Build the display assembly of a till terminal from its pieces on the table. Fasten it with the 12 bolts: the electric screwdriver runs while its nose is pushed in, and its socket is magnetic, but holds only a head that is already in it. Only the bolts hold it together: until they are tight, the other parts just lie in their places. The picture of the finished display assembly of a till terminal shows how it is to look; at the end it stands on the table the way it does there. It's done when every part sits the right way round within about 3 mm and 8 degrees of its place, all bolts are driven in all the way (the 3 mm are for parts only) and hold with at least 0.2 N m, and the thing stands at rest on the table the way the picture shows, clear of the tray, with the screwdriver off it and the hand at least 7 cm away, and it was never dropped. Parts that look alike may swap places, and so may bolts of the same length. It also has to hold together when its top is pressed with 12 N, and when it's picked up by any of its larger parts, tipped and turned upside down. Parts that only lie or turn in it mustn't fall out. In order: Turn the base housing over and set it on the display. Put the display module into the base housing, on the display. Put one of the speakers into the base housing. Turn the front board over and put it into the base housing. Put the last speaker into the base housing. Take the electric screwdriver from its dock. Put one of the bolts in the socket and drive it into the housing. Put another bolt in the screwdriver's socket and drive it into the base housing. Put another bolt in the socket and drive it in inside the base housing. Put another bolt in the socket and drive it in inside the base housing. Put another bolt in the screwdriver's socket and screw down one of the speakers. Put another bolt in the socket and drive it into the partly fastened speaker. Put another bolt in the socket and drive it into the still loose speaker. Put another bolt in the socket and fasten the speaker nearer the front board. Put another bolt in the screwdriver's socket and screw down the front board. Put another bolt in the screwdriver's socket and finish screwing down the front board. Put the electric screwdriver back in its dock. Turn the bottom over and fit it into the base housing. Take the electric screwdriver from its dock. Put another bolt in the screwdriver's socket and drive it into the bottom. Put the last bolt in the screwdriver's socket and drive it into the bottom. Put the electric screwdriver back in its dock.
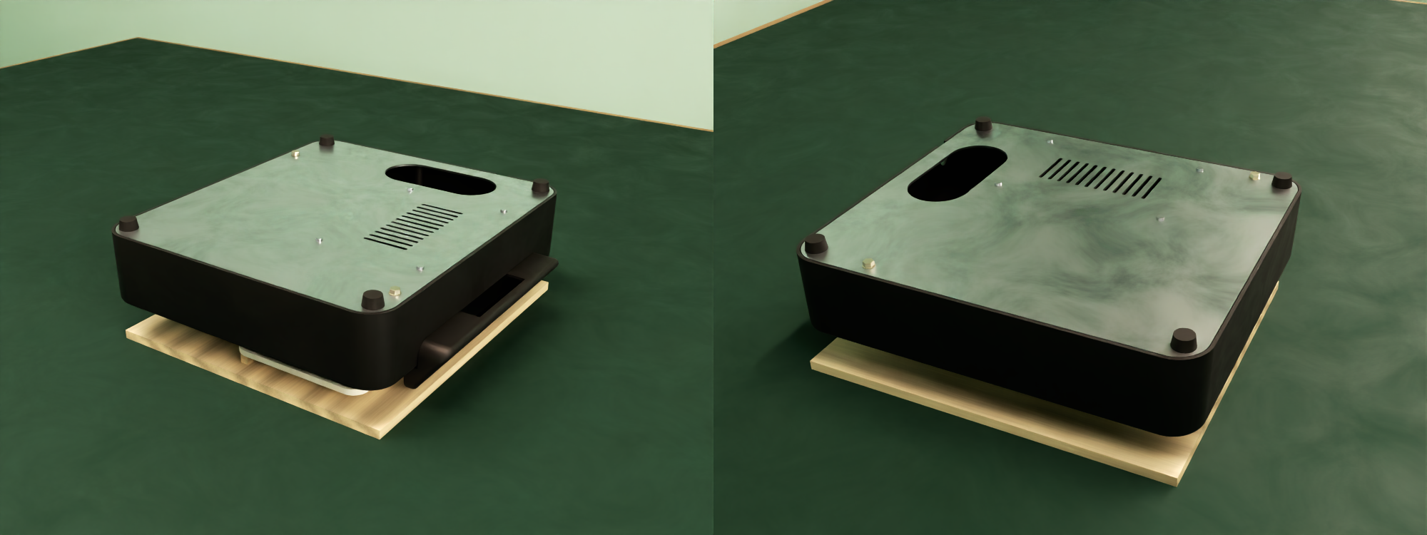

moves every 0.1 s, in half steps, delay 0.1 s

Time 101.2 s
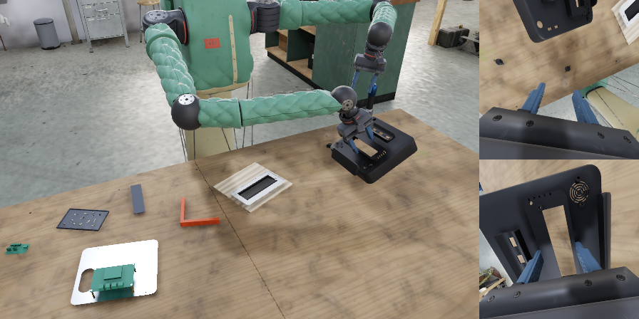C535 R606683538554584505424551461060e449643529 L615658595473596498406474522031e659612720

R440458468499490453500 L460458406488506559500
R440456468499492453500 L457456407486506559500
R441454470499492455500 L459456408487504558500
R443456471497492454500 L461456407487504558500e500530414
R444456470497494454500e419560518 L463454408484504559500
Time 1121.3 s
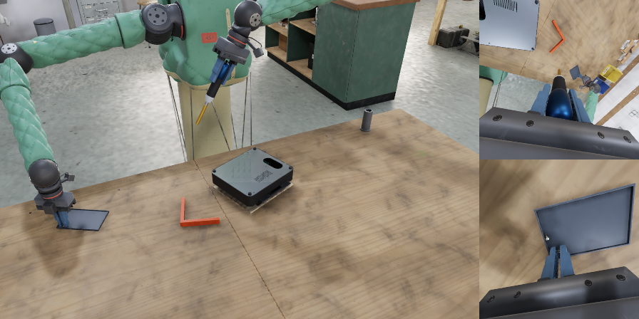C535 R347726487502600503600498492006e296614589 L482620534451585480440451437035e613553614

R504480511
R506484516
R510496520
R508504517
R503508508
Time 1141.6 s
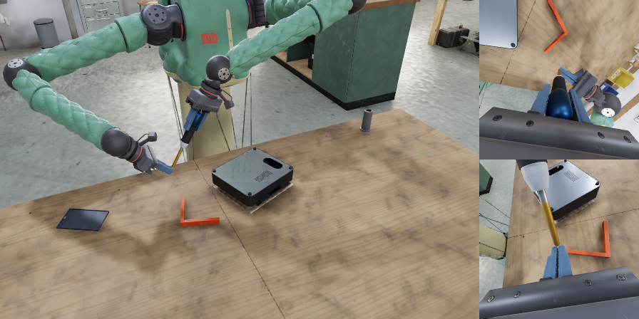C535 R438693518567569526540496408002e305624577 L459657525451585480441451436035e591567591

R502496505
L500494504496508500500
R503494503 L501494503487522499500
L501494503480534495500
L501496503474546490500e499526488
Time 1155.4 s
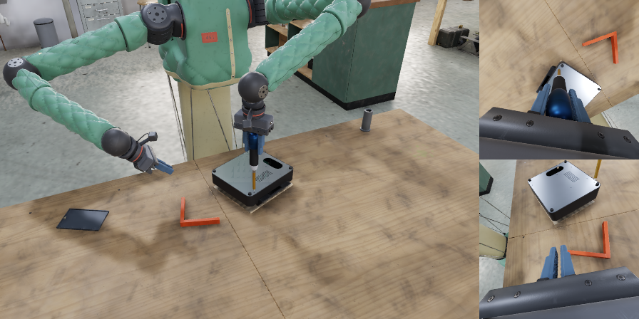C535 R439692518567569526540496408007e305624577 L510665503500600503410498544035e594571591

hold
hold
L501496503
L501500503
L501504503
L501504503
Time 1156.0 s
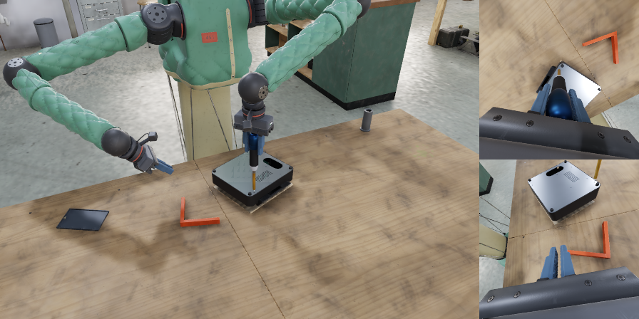C535 R439692518567569526540496408007e305624577 L510667503500600503410498544035e594572591

L501502503
hold
hold
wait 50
L501498503
hold
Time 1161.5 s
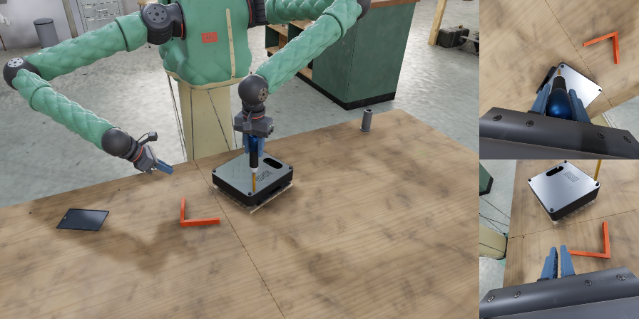C535 R439692518567569526540496408007e305624577 L510667503500600503410498544035e594572591

L501498503
L501498503
hold
hold
hold
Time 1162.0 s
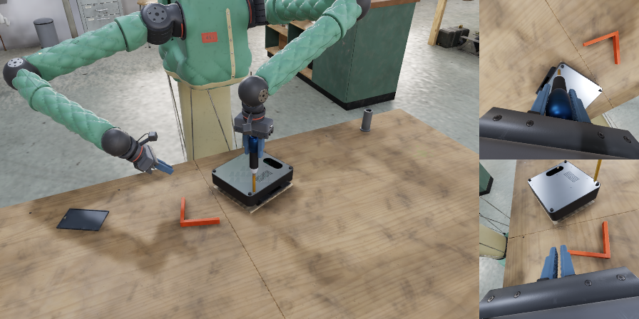C535 R439692518567569526540496408007e305624577 L510668502500600503410498544035e594573591

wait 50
L500496504
L500498504
hold
L500498504
hold
hold
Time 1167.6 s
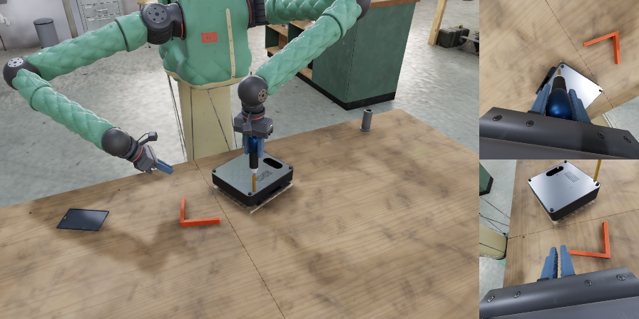C535 R439692518567569526540496408007e305624577 L510668503500600503410499544035e594572591

L501498503
hold
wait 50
R506498505 L501500503
R524498509499506502500 L503502503
R544498514500512504500 L503504503
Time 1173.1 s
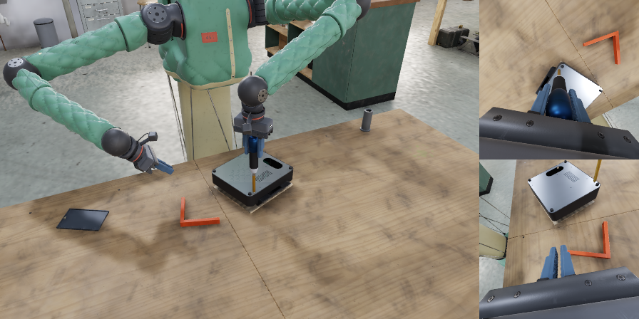C535 R440693518567569526539496408007e306624576 L510668503500600503410499544035e594573591

R564498519499516506500 L501506503
R582500523499520506500 L501506503
R588502523497522505500
R592502525497524505500
R591500527498524504500 L501504503
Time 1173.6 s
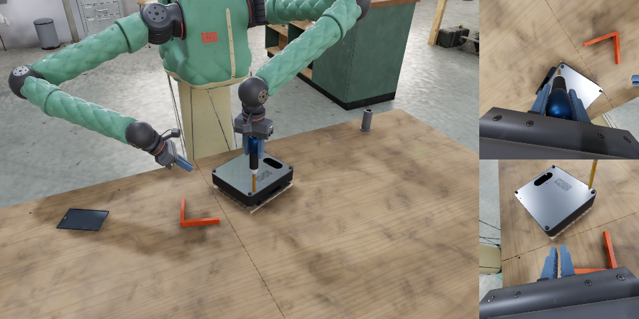C535 R460694523567573513523497403007e314632568 L510669503500600503410498544035e594573591

R589498526499524502500
R589498526499524502500
R589500526499524502500
R591502527499526502500e570546453
R587508527500524500500 L500504504e489510490
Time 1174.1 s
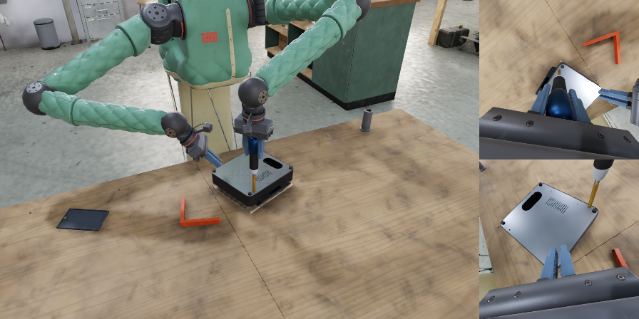C535 R485694530566575498500497400007e330643556 L510669503500600503410498544035e594574591

R567522518500516500500
R546534510498508499500
R527536504
R511526501
R504516502 L501504503
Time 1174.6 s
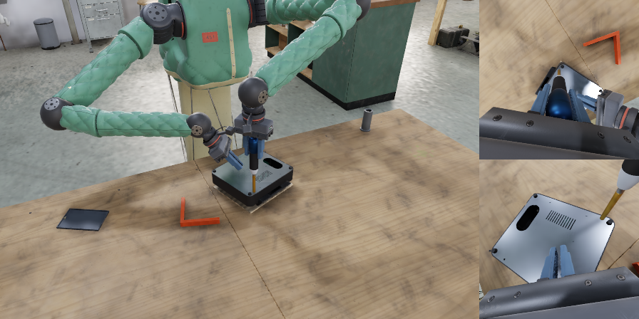C535 R499702533566575491489497401007e340652553 L510669503500600503410499544035e593573590

R501514503
R501510503
R501506503
R501502503
L501506503
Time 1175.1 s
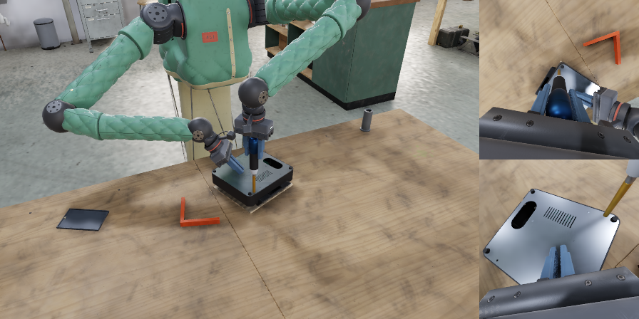C535 R500705533566574491490497401007e340654553 L510669503500600503410498544035e593573590

hold
hold
hold
hold
hold
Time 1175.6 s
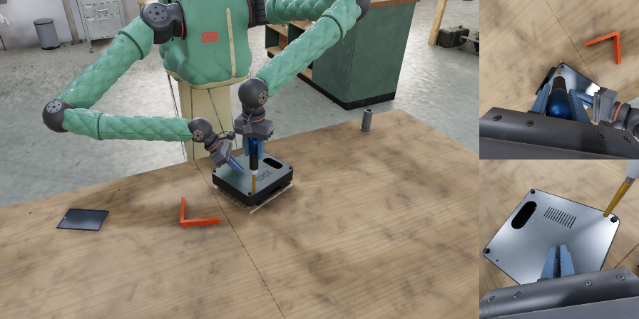C535 R500705533566574490490497401007e340654553 L510670503500600503410498544035e593573590

hold
hold
L500504504
hold
hold
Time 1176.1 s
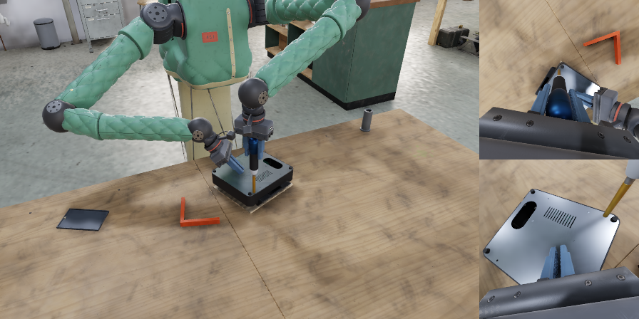C535 R500705533566574490490497401007e340654553 L510670503500600503410498544035e593573590

L501504503
hold
hold
hold
hold
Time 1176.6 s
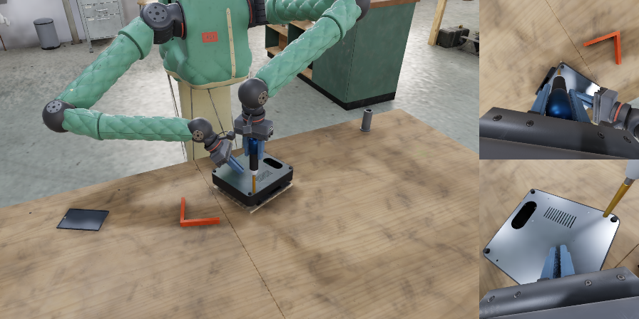C535 R500705533566574490490497401007e340654553 L510670503500600503410498544035e593573590

hold
hold
hold
hold
hold
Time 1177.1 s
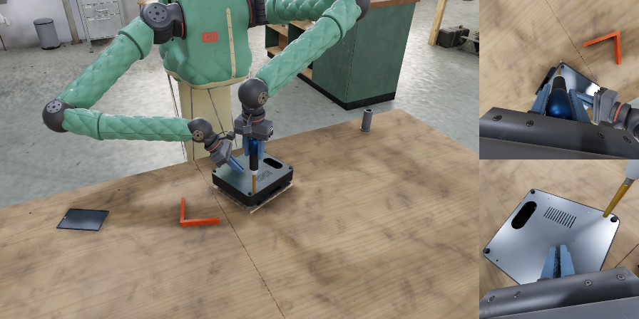C535 R500705533566574490490497401007e340654553 L510670503500600503410498544035e593573590

hold
hold
hold
hold
hold
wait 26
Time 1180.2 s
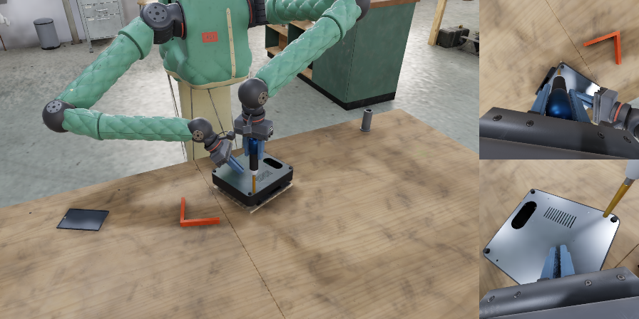C535 R500705533566574490490497401007e340654553 L510670503500600503410498544035e593573590

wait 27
L501500503
L501494503
L500490504
L500488504
L500484504
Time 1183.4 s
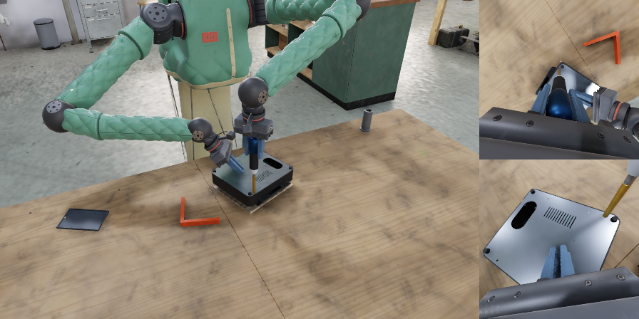C535 R500705533566574491490497401007e340654553 L510669503500600503410499544035e593572590

L501480503
hold
L501492503
hold
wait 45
R497494503 L501488503
